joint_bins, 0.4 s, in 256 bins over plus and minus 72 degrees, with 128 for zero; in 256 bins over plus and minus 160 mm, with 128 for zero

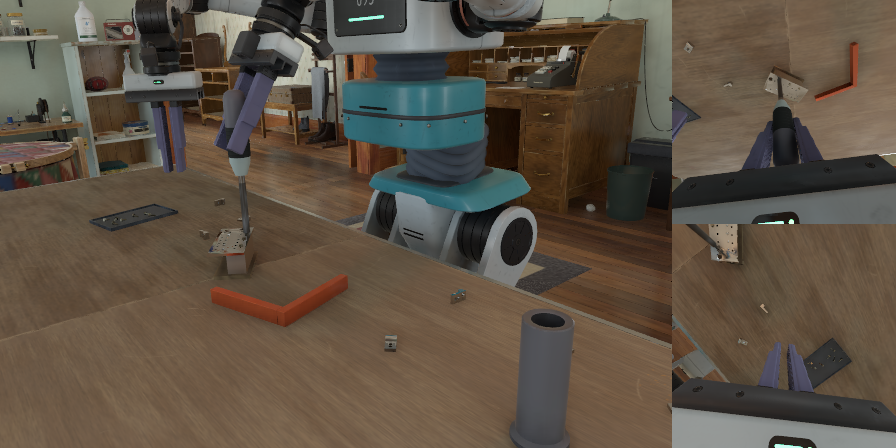R joints 107 38 -113 100 -79 76 8, 470 -179 123, 0 0 -100, 77 -64 0, 13. L joints 96 26 -89 120 66 -92 94, 465 60 190, 51 0 -86, 0 100 0, 34. Torso joints 317. Base. Camera 829 835 323, -55 -78 -30, -81 59 -5

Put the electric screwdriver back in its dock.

128 128 128 128 128 128 128 25 132 129 133 126 134 125 124 1 128 128 128 128
